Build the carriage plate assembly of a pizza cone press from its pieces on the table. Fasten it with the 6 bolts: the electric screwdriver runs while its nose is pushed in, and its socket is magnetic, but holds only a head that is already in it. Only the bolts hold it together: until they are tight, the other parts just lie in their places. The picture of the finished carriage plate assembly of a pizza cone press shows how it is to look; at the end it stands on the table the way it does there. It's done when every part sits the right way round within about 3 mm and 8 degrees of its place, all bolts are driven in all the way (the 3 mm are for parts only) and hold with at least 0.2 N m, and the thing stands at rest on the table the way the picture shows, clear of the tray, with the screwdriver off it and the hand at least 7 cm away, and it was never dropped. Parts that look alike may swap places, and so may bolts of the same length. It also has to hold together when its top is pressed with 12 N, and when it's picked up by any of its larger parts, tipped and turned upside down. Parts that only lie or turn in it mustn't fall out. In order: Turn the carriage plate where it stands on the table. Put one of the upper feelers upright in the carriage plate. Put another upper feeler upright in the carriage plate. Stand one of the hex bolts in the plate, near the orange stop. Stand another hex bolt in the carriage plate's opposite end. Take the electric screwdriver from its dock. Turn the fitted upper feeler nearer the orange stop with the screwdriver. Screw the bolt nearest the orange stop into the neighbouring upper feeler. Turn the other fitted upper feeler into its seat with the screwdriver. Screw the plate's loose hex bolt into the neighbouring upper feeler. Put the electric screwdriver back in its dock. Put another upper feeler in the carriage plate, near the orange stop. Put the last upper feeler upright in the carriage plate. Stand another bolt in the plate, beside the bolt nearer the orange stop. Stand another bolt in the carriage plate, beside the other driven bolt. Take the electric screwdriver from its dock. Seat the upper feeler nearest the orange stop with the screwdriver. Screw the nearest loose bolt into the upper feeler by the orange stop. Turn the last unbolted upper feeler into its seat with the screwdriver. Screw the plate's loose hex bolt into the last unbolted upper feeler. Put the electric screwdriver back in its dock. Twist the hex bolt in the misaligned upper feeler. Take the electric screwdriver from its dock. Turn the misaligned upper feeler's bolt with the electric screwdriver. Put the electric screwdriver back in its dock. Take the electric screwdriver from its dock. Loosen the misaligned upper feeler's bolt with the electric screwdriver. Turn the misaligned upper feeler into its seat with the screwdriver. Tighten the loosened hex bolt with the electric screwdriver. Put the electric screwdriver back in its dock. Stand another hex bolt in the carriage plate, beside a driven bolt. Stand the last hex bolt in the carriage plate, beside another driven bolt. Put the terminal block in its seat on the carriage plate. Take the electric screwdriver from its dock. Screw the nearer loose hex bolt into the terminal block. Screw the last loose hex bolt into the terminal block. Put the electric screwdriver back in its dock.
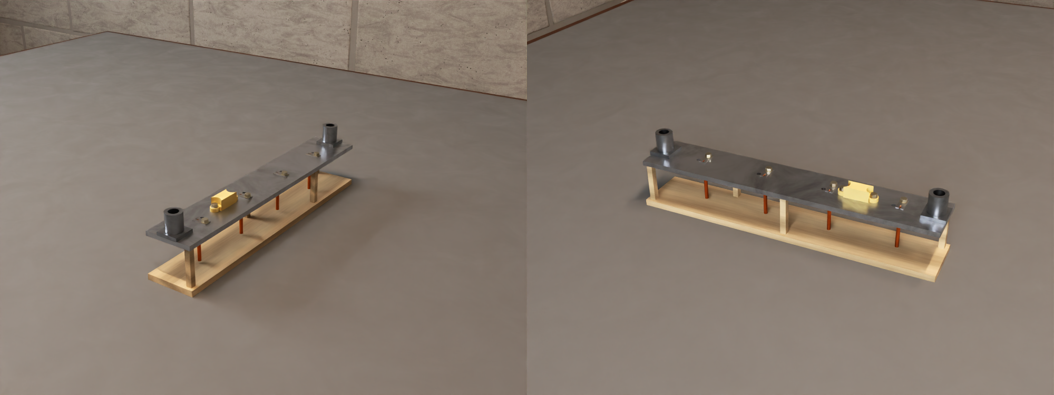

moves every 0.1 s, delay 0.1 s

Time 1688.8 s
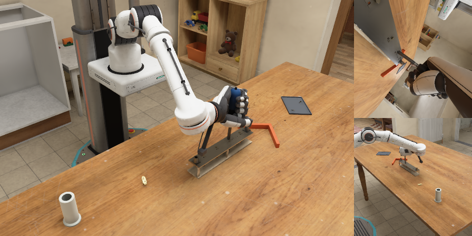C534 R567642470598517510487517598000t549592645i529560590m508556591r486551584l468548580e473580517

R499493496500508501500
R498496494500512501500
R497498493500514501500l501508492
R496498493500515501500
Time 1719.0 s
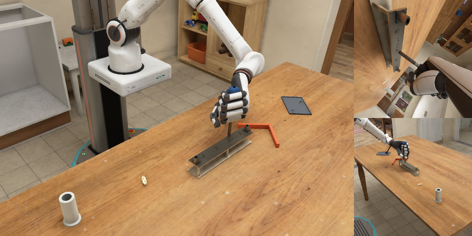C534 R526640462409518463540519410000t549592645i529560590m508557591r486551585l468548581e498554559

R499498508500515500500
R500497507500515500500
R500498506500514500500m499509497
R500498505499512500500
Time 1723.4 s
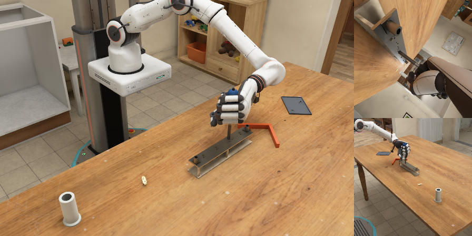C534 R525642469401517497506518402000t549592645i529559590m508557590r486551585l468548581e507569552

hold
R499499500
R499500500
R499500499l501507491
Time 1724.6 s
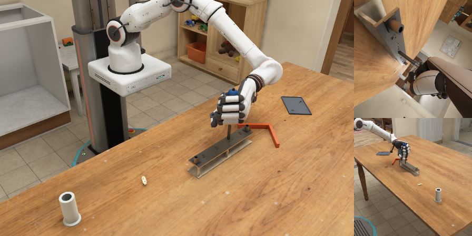C534 R525642467402517492511518402000t549592645i529559590m508557590r486551585l468548581e505566554

R499499496500493499500
R499499497499494499500
R499499497499494499500
R499499498500496499500
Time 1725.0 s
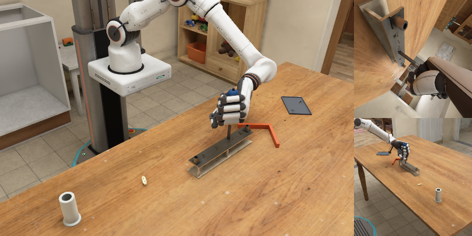C534 R525642465403517480523518404000t549592645i529559590m508557590r486551585l468548581e503562555

Rr499511497
R500498500
hold
hold
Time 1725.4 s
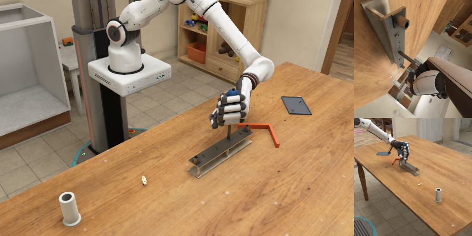C534 R525642464404517477526518405000t549592645i529559590m508557590r486551585l468548581e502561556

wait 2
Rr499511496
hold
R499499500
hold
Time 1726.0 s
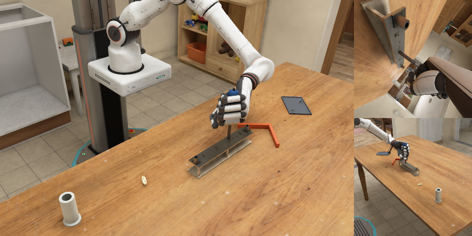C534 R525642464404517477526518405000t549592645i529559590m508557590r487551585l468548581e503561556

Rm498509498
hold
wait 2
Ri499500497
hold
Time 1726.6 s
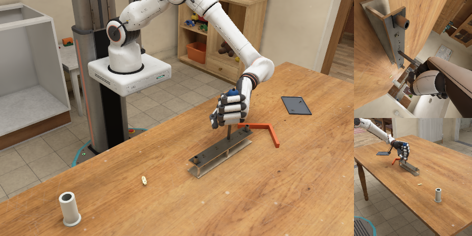C534 R525642464404517477526518405000t549592645i529559590m507557590r487551585l468548581e503561556

hold
Rm499509497
R499499497500494499500
R500499493500487500500r498510496
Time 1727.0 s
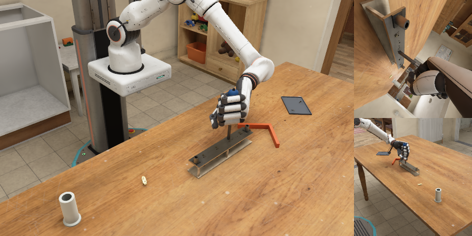C534 R525642464404517477526518405000t549592645i529560590m507557590r487551585l468548581e503561556

R500499491500484500500i500499496
R500499491500484499500
R501500491500484498500
R502499492500483498500
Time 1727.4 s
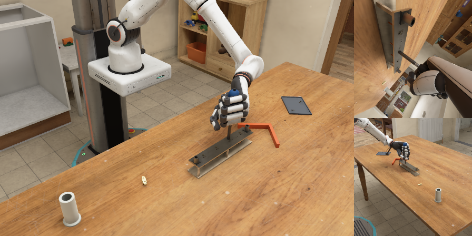C534 R527642460411516457546519413000t549592645i529559590m507557590r486551585l468548581e498554558

R502499492500483499500
R503499492500483499500
R503499492500483499500i500500497
R503499493500483499500
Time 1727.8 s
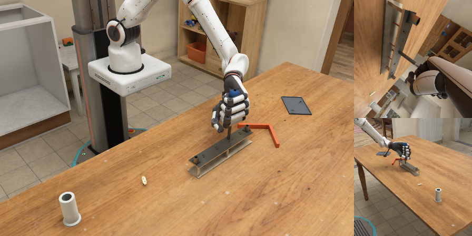C534 R530642455425516436566519427000t549592645i529559590m507557590r486551585l468548581e491547560

R504499493500483498500
R505499493500483499500
R505499494500483499500
R506499494500484499500
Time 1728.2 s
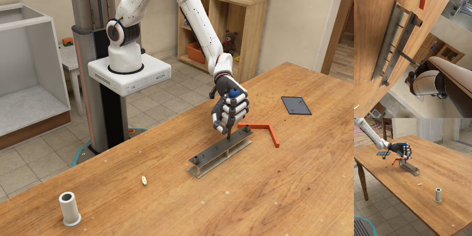C534 R533642451444516419582518446000t549592645i529560590m507557590r486551585l468548581e485542561

R506499494501483499500m500509497r499511496
R507499495501483499500
R507499496500483499500
R507499496500483499500
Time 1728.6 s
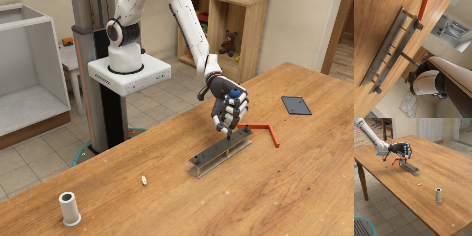C534 R538642449465516408593518468000t549592645i529560590m508557590r486551585l468548581e479539560

R507499496501483499500
R508499497501483499500m499509497
R508499498501483499500
R508499498501483499500
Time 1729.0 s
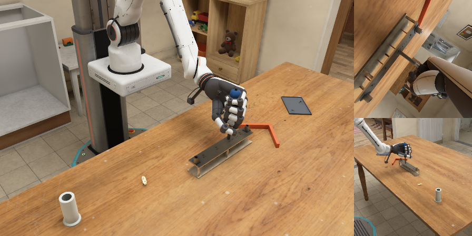C534 R543642448490516402598518493000t549592645i529560590m508557590r486551585l468548581e473538557

R505499499501488499500
hold
R500499500
Rm498509497l502508491
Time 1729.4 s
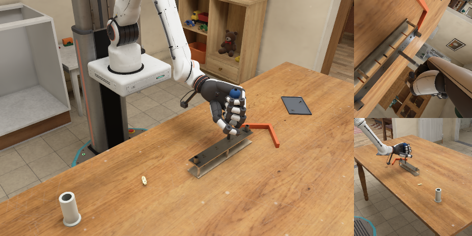C534 R546642447506516402598518509000t549592645i529560590m508557590r486551585l468548581e470538555

hold
R502499500500496500500
R506498500500489501500l501507491
R509498500501484501500i499499496
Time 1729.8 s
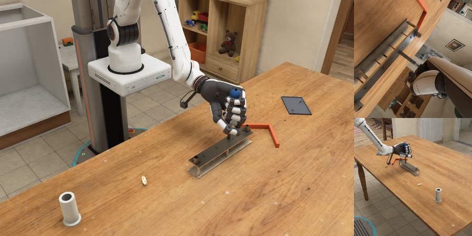C534 R547642447508516402598518511000t549592645i529560590m508557590r486551585l469548581e470538554

R509499501501482500500l501508491
R508499501501482500500m499509498
R508500502501482500500
R509500503500482500500l501508491
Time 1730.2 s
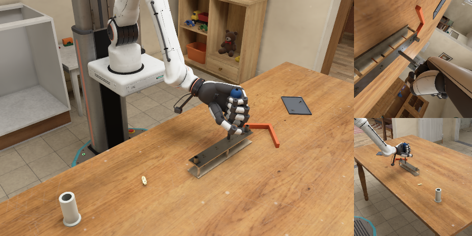C534 R552642448532516407592519535000t549592645i529560590m508557590r486551585l468548581e467539550

R509500504500481500500
R508500504501481500500
R507500504501482500500i500499496
R507499505500482500500
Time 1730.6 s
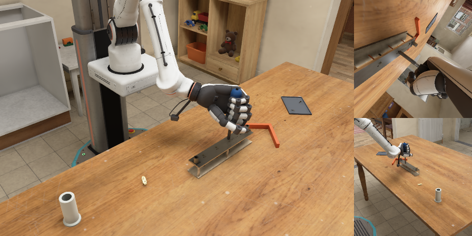C534 R558642451556516419579519558000t549592645i529560590m508557590r486551585l468548581e465543543

R508499506500481500500
R507499507500482500500
R506499507500482500500
R506499508500481500500m499508497l500508491
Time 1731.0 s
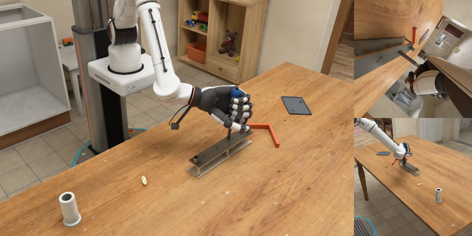C534 R562642454575516436561519577000t549592645i529560590m508557590r486551585l468548581e465549536

R506499508500482500500l501508491
R505499508500482500500l500508491
R504499509500482500500
R504499509500482500500m499508498
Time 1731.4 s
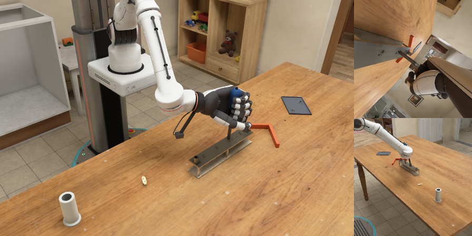C534 R565642459588516455541519589000t549592645i529560590m508557590r486551585l468548581e466556529

R504499509500482500500l501508491
R503499510500482500500
R502498510499482500500
R502498510499482500500
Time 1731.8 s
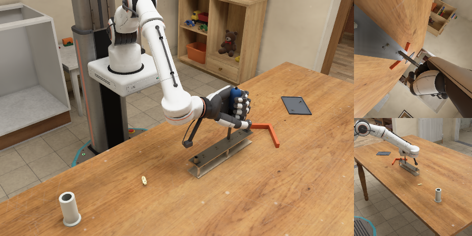C534 R567642465597516484513519597000t549592645i529560590m508557590r486551585l468548581e469566523

R501499510500483500500
R501499508500487500500
R500499505500493500500
hold
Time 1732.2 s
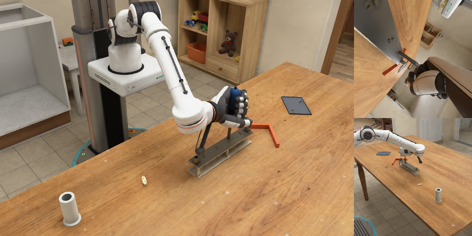C534 R567642470598516508489519598000t549592645i529560590m508557590r486551585l468548581e473578518

hold
hold
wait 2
Rl501508491
hold
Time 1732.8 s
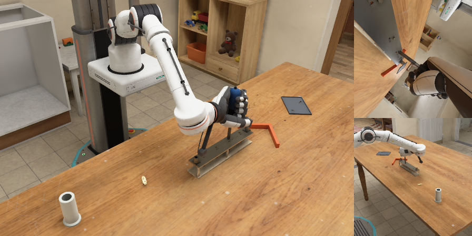C534 R567642470598516509488519597000t549592645i529560590m508557590r486551585l468548581e473579518

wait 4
Rr498511496
hold
R499498500
R499496500
R499494499499502500500m500508499
R500494497499506501500
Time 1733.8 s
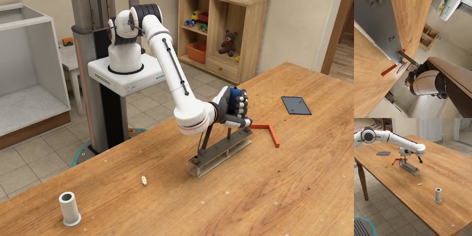C534 R567642470598515509488519597000t549592645i529560590m508557590r486551585l468548581e473579517

R499495495500510501500
R498497494500513501500
R498498493500514501500
R497497493500514502500
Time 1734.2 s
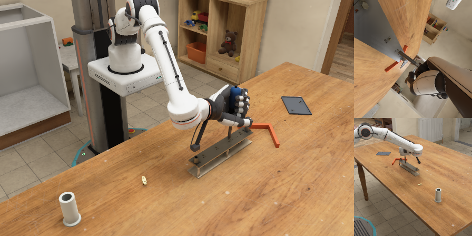C534 R567640466599515493504519598000t549592645i529560590m508557590r486551585l468548581e470571520

R496498493501514502500m499507498
R496497493501514501500
R496498493500514501500
R496497494500514501500
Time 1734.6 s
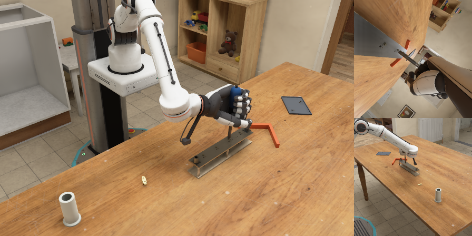C534 R566640462595515472525518595000t549592645i529560590m508557590r486551585l468548581e468562525

R495498494501515502500
R495498494501515502500
R495498495500514501500
R494499495500514501500m498507498
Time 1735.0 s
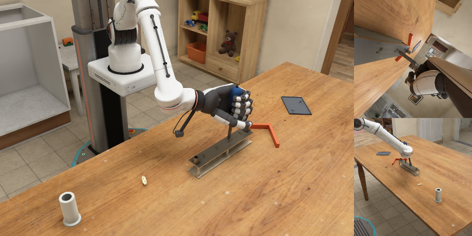C534 R564640457586516452545518587000t549592645i529560590m508557590r486551585l468548581e465555530

R494498495501514501500i499498497
R493497496501514501500
R493497497500514501500
R493498497500514501500
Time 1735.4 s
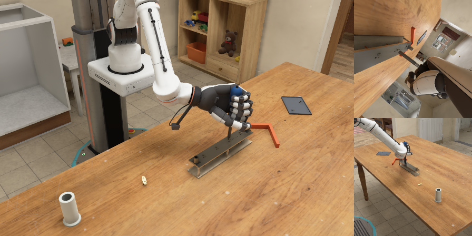C534 R562640454574516435562518576000t549592645i529559590m507557590r486551585l468548581e464548536

R493498496501515501500m499507498
R493498497501515500500i499499496
R492498498501514500500
R492499499501514501500r499511497l502508491
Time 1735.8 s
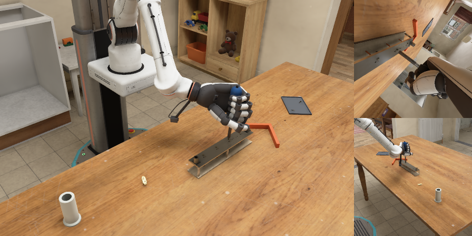C534 R558640451558516420578518560000t549592645i529559590m507557590r486551585l468548581e464543542

R492499499501515501500i500499496
R492499499501515500500
R492498499500514500500l501508491
R492498499500514500500l502508491
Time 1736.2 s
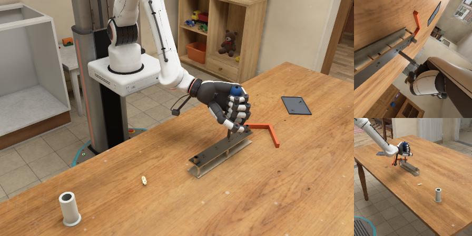C534 R554640449540516410589518542000t549592645i529559590m507557590r486551585l469548581e465540548

R492498499501515500500i500500497r499511496l501508491
R492498499501515500500
R491498500500514500500m500507498
R491498502500514500500l501507491
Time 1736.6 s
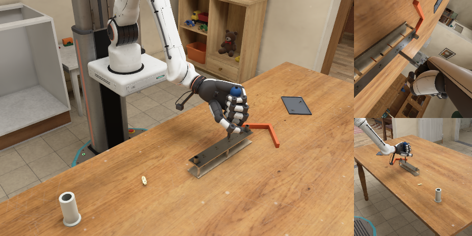C534 R549640447519517403596518522000t549592645i529560590m507557590r487551585l468548581e467538553

R493498502501515500500
R493498503501515500500
R492498503500515500500
R491497502500515500500
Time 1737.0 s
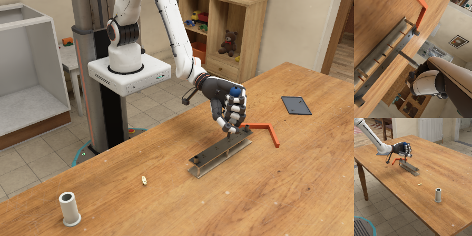C534 R545641448498517402598518501000t549592645i529560590m508557590r487551585l468548581e470537557

R492497502500515500500m499507498
R494497503500514500500i499499496
R494499503501514500500
R493498503501515500500
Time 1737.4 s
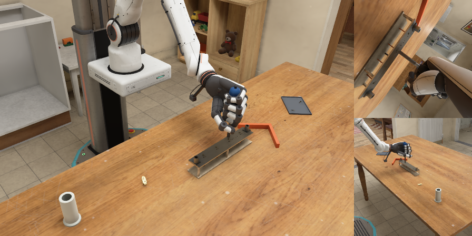C534 R540641448477517404596518481000t549592645i529560590m508557590r487551585l468548581e474537560

R493498504500515500500r498511496
R494497505500515500500
R494497505500515500500
R494497505500515500500
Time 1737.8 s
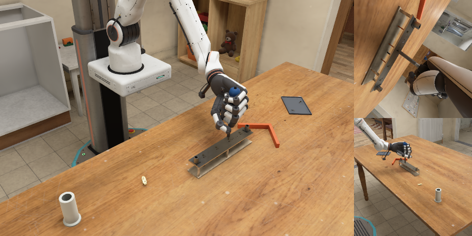C534 R536641450460518410591519463000t549592645i529560590m508557590r486551585l468548581e479539561

R494498505500515500500i500499496m498507499
R495497505500515499500
R495498506500515499500
R496498506500515500500
